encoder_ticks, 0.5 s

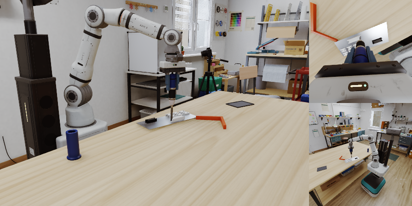R joints 65 15 96 0 69 54, 270 -452 936, 0 0 -100, -87 49 0, 33. Torso joints 306. Base. Camera -617 -1092 1147, 74 62 -25, 64 -76 0
2789,2214,3140,2048,2837,2662,33,306,0,0,2048

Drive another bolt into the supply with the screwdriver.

2789,2218,3143,2048,2833,2663,0,306,0,0,2048
